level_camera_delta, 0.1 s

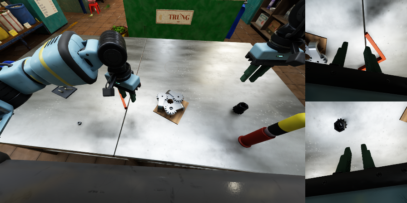R 367 281 307, 0 100 0, -100 0 5, 24. L -101 357 274, 1 100 2, -89 0 45, 38. Base. Camera 460, 0 82 58, 100 0 0

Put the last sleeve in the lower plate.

R500500500 L450502483499503501501 B500500500
